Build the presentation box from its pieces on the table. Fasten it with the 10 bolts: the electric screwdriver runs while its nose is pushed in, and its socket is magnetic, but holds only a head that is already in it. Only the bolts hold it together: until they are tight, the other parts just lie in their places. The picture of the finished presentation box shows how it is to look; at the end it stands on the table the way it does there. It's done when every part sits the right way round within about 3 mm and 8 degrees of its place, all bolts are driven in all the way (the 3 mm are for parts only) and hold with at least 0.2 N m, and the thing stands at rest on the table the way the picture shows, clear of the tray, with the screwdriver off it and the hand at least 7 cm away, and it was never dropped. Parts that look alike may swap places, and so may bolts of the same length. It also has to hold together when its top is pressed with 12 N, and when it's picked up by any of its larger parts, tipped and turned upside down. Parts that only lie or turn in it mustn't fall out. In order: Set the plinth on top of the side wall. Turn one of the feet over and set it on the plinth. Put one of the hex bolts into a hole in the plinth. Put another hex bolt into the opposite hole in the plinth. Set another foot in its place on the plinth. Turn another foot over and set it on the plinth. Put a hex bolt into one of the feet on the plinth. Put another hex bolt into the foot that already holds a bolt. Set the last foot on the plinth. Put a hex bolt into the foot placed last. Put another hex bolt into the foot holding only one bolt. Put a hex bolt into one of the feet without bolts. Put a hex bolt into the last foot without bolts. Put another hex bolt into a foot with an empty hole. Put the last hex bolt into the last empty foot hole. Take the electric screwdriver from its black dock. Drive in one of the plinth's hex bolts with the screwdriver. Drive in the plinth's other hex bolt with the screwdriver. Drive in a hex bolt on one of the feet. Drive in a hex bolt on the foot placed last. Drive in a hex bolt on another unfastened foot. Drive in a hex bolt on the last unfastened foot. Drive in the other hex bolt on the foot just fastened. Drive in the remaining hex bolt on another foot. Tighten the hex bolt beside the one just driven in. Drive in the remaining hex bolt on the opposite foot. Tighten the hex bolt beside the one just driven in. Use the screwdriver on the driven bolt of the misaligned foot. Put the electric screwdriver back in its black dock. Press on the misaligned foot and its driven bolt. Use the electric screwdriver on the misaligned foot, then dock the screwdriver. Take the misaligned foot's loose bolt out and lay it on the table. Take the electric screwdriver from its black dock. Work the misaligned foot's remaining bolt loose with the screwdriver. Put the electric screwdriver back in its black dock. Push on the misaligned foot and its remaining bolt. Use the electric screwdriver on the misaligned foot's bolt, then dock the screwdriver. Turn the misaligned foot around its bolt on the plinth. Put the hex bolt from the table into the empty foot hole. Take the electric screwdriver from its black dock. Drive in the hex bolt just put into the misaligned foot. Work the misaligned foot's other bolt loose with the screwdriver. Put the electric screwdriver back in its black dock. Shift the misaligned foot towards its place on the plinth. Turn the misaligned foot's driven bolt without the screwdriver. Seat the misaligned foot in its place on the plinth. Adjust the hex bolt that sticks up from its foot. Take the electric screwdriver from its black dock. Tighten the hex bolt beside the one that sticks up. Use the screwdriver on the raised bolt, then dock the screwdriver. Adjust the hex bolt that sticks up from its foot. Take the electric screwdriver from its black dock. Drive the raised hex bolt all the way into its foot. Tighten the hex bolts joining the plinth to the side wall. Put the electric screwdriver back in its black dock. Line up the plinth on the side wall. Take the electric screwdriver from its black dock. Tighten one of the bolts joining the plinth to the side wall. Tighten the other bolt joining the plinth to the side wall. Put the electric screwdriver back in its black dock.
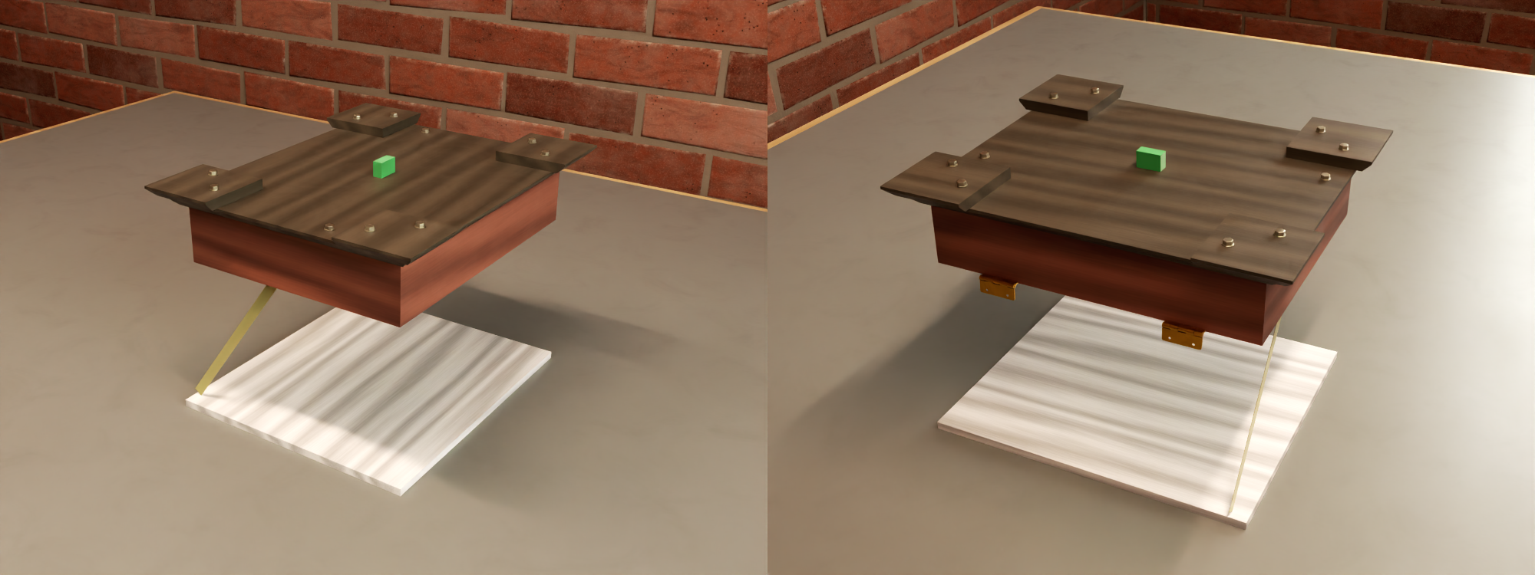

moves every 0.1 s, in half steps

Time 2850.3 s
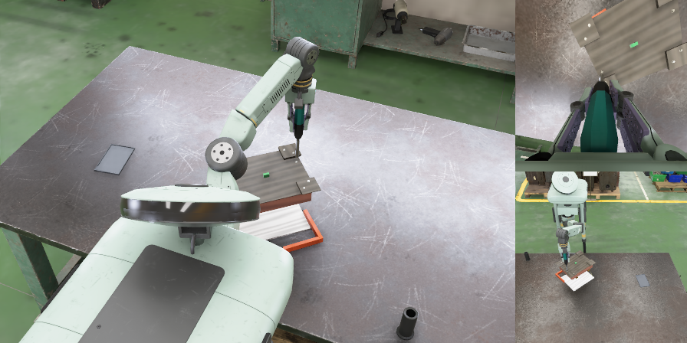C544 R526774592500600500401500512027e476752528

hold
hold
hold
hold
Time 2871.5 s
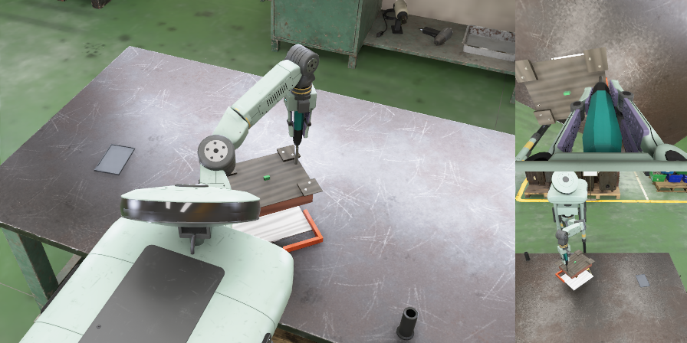C544 R525778590498600501598502522026e470748526

R500502500500474500500
R500502500500470500500
R500502500500470500500
R500502502500470500500
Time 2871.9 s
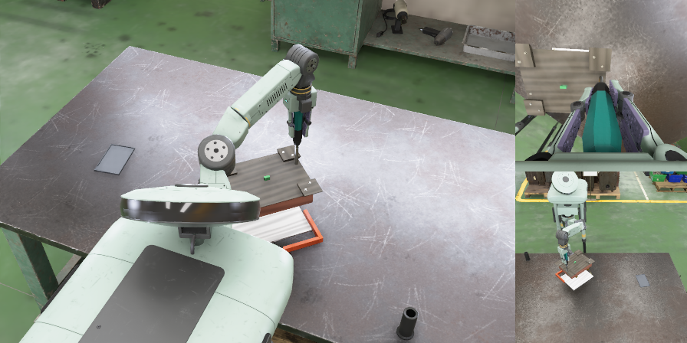C544 R525778590498600500591502542026e470747525

R502502502500472500500
R502504500500472500500
R502504500500470498500
R500502500500470500500
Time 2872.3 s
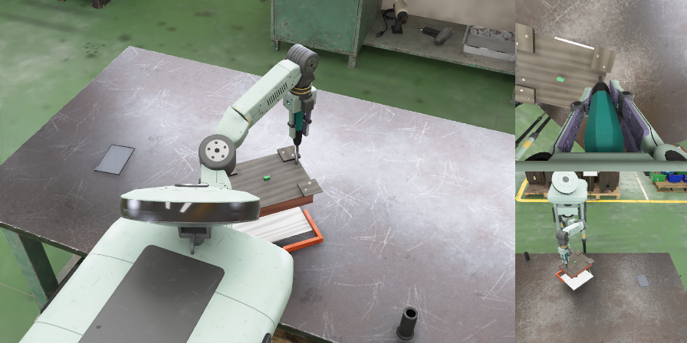C544 R525778590498600499580502559027e470747525

R500502502502470500500
R502502502500470500500
R502502502500470498500
R502502502502470498500
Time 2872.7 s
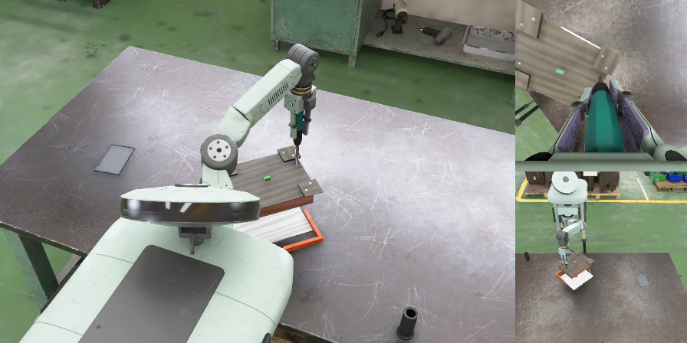C544 R525779590498600498566503575026e471747525

R500502502502470500500
R502502502502472498500
R502502502502470498500
R502500502502472500500
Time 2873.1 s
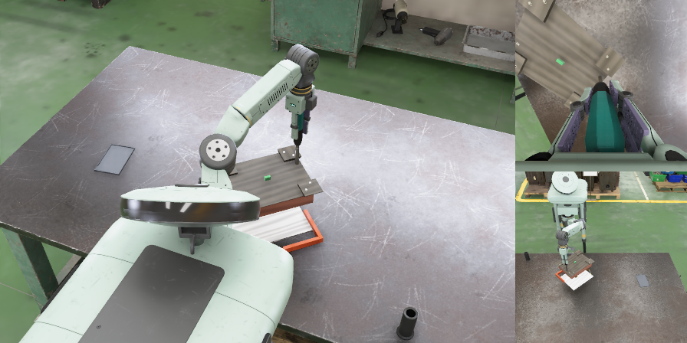C544 R525778589498600499549501587026e470746525

R500500502500470500500
R503502504500470498500
R500500502500476498500
R500502500500488500500
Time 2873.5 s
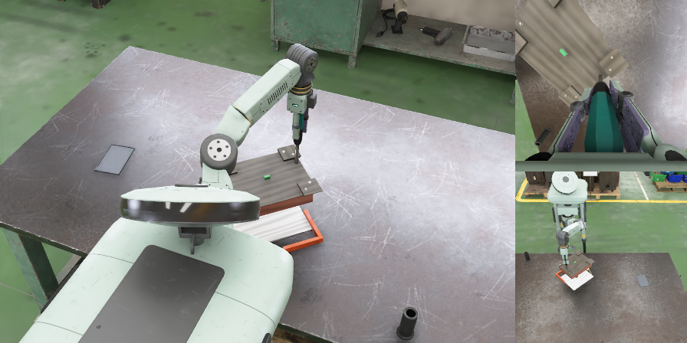C544 R525778590499600498532502595026e471746525

hold
hold
hold
hold
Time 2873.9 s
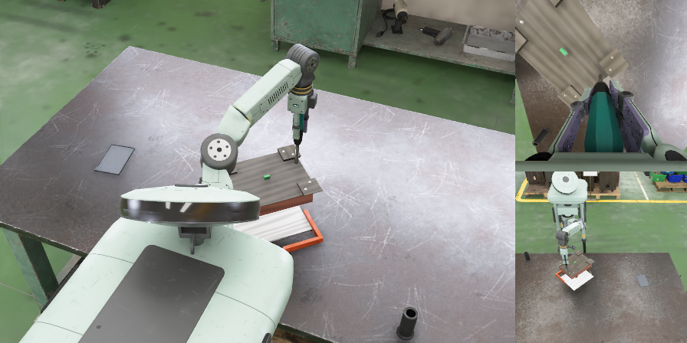C544 R525778590498600499532502595026e471746525

hold
hold
hold
hold
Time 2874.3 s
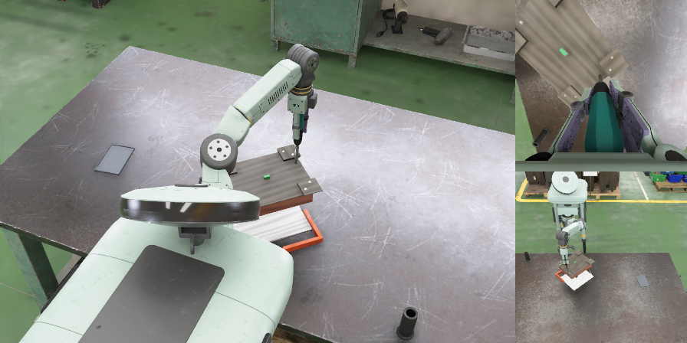C544 R525779590498600499532502595027e471746525

hold
hold
hold
hold
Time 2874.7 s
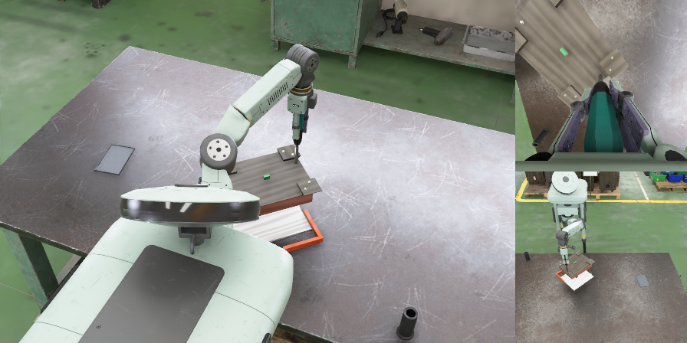C544 R525779590498600499532501595027e471746524

hold
hold
hold
hold
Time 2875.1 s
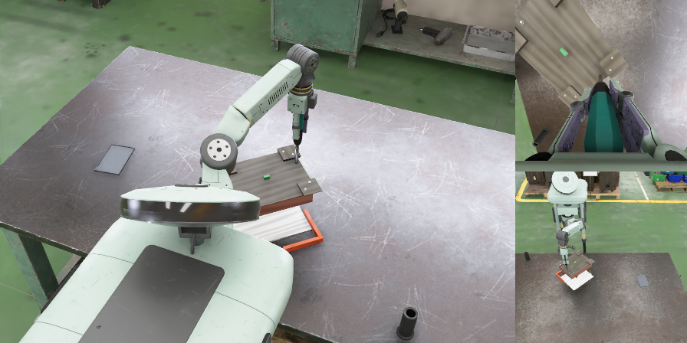C544 R525778590498600498532502595026e471746524

hold
hold
hold
hold
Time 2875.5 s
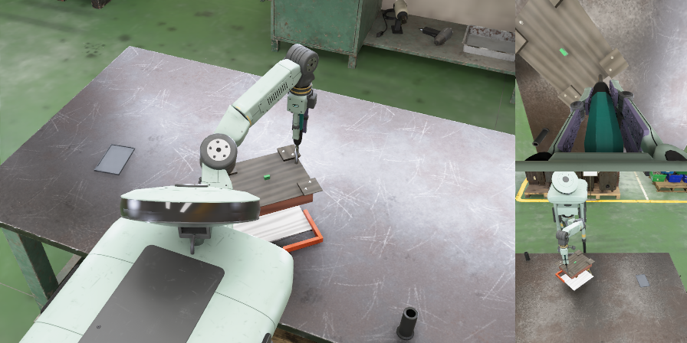C544 R525778590499600499532502595026e471746525

hold
hold
hold
hold
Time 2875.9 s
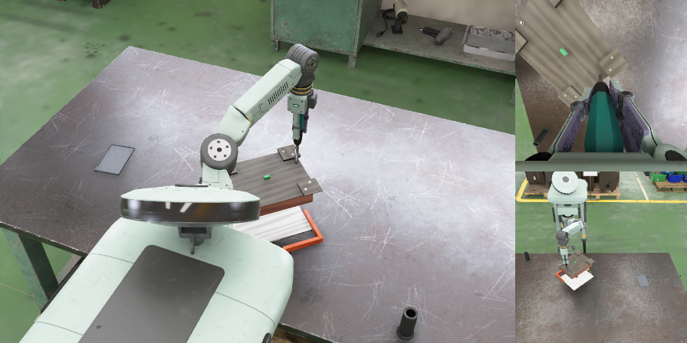C544 R525779590498600499532502595026e471746525

hold
hold
hold
hold
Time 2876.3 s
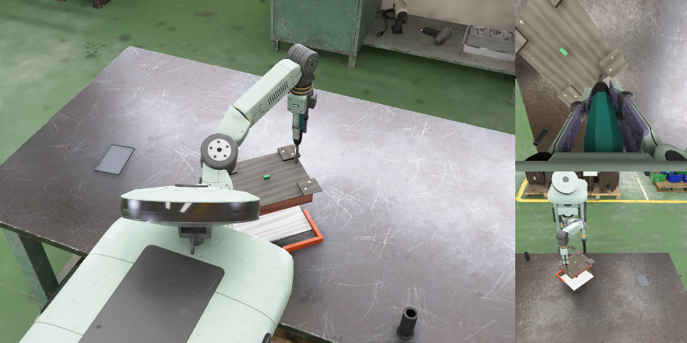C544 R525779590498600499532502595026e471746525

hold
hold
hold
hold
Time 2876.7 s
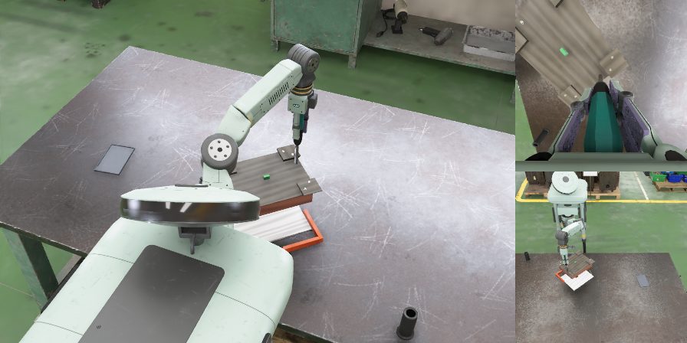C544 R525778590498600499532502595026e471746525

hold
R500500502500498498500
R500502500500490498500
R500504500500480500500
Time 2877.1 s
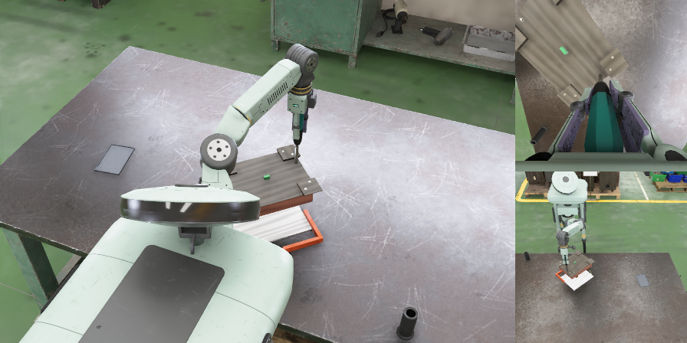C544 R525779590499600499528502596027e471746525

R500502500500472500500
R500502500500470500500
R500502502500470500500
R500502500500470500500
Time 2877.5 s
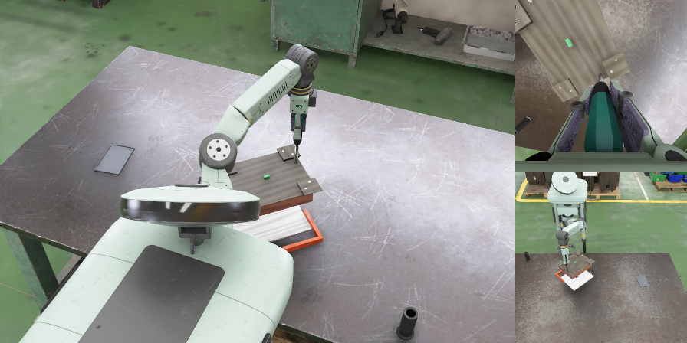C544 R525778590499600499507502600027e471745524

R500502500498470500500
R500504502500472500500
R500502502500472500500
R500504502500470500500
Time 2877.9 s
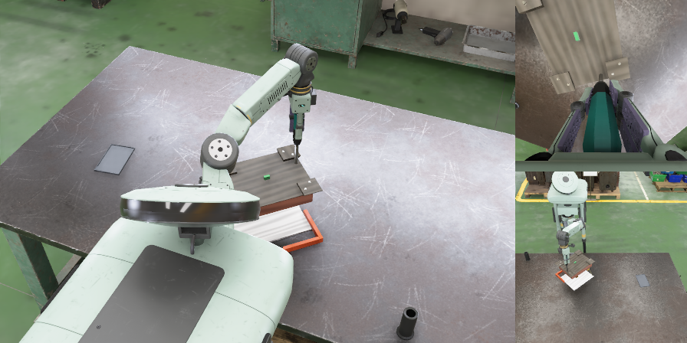C544 R525779590499600498486502599026e471745524

R502502502502470500500
R500502500500472500500
R502502500500472500500
R500502500500472500500
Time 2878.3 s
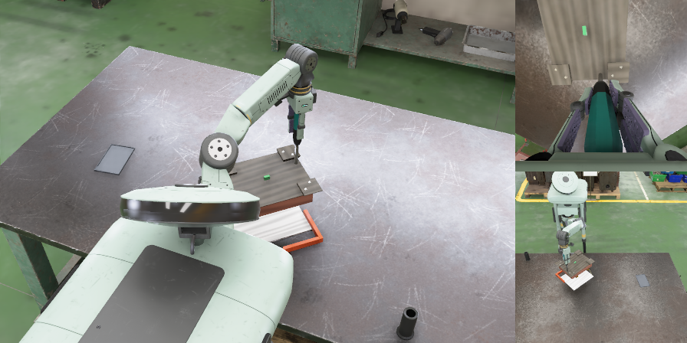C544 R525779590499600498467501594026e471744524

R500504500500482500500
hold
R500502500
R502502502500500500500
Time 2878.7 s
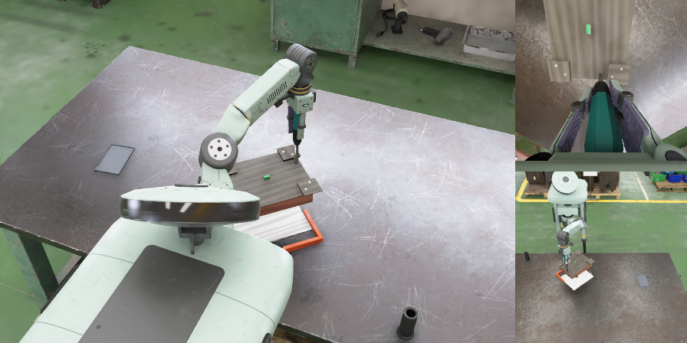C544 R525779590500600498461501592027e471744524

hold
hold
hold
hold
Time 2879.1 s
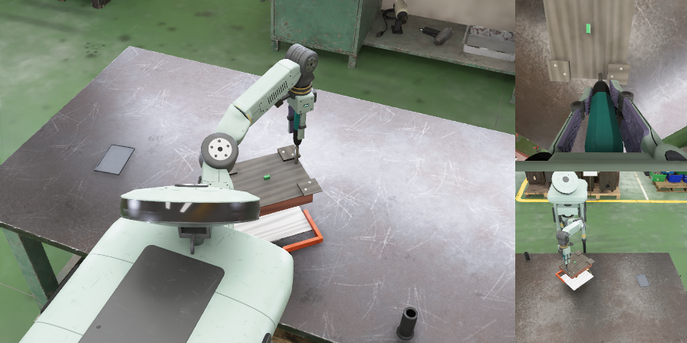C544 R525779590500600498461502592027e471744524

hold
R500502500500500500500
R500502500
hold
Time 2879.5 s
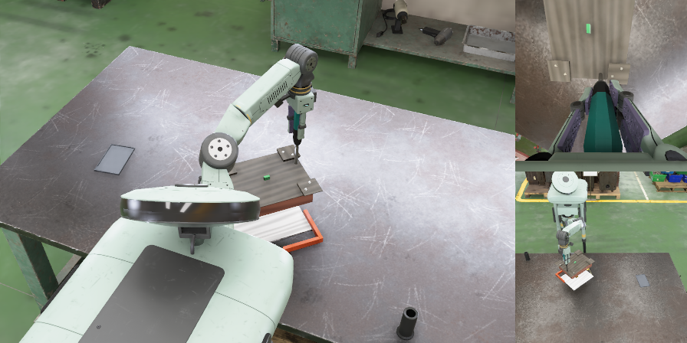C544 R525779590500600498461501592026e471744524

hold
hold
hold
hold
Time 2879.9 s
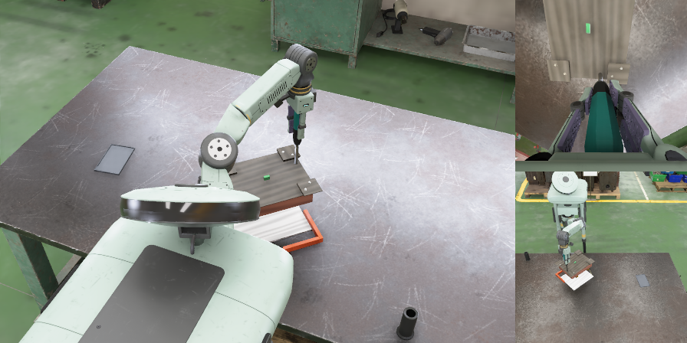C544 R525779590500600498461501592027e471744524

R500504500
R500502500
hold
R500504500
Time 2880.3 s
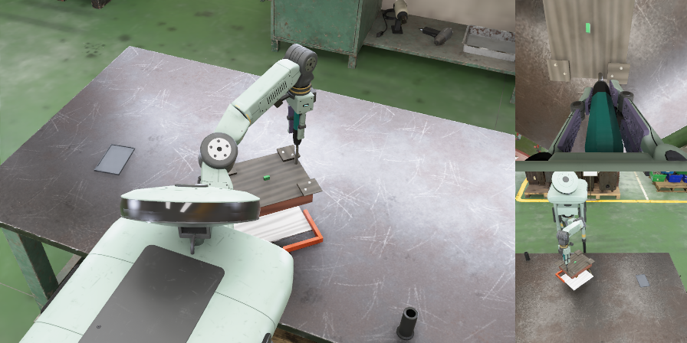C544 R525779590500600498461501592026e471744524

R500502500
hold
hold
R500504500
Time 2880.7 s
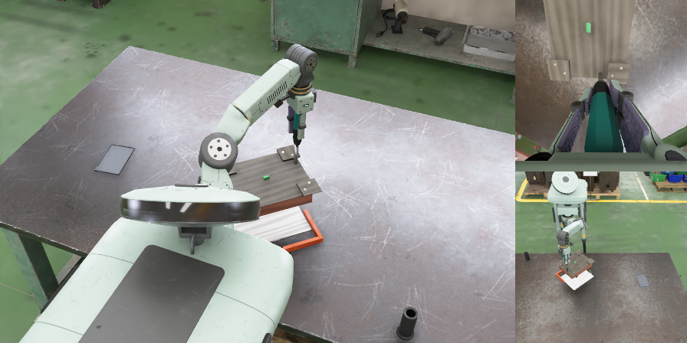C544 R525779590500600498461502592026e471744523

R500502500
R500502502
hold
hold
